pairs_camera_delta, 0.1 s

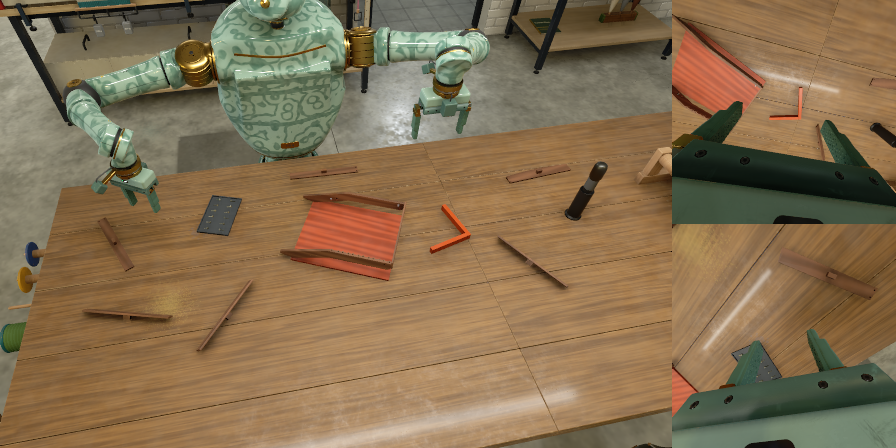R -509 -53 1238, 0 65 76, -94 -26 23, 63. L 261 -241 1203, -1 64 77, 98 -14 13, 110. Base. Camera 1068, 0 -64 -77

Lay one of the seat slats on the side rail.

R: position x=-44 y=+13 z=+10 rotation rx=+0.0 ry=+7.1 rz=+8.4 grip=-11 | L: position x=+0 y=+0 z=+0 rotation rx=+0.0 ry=+0.0 rz=+0.0
